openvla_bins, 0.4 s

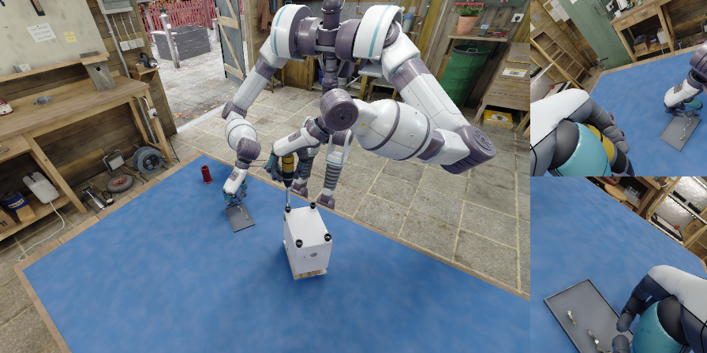R -125 116 1114, 4 74 67, -69 50 -52, 0, tips 24 45 133, 27 72 135, 9 54 92. L 71 -7 772, 2 77 64, 100 -3 -1, 27, tips 21 -33 153, 34 -77 154, 9 -82 155. Base. Camera 843, -5 -77 -64

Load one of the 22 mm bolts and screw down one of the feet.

128 141 137 127 137 126 1 128 128 128 128 128 128 128 128 128 128 128 128 128 128 128 26 128 127 128 128 129 128 128 128 127 128 128 128
